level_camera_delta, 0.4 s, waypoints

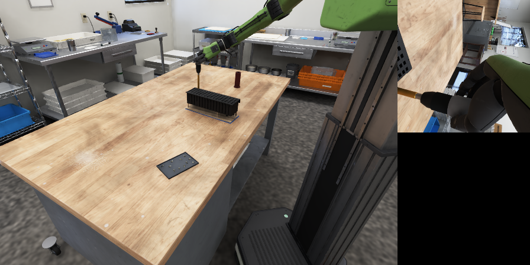R -3 332 1271, -71 53 47, -55 1 -83, 27, tips 15 23 125, 24 65 125, 5 64 125, -10 43 56. Base. Camera 606, 0 54 84, 100 0 0

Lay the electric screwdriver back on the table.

R500495502500497499485t508537486i497481493m500486494r500500500 B500500500
